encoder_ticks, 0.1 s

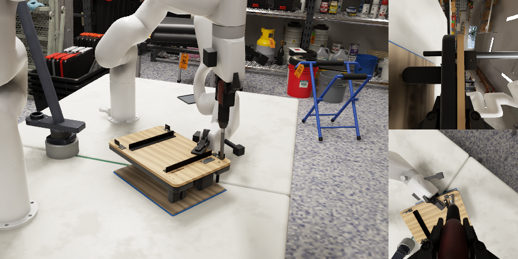R joints 24 7 5 100 4 70 -8, 513 -62 287, 2 9 -100, 58 -81 -7, 34. L joints 8 40 7 121 94 83 -72, 448 -19 83, -14 -99 -2, -1 -2 100, 24. Camera 670 -1010 610, -22 89 -40, 96 26 5
2321,2123,2106,3189,2093,2843,1960,34,2143,2505,2123,3430,3112,2995,1226,24

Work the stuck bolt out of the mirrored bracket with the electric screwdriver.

2317,2132,2110,3177,2087,2854,1894,1,2153,2495,2123,3441,3119,2969,1227,0
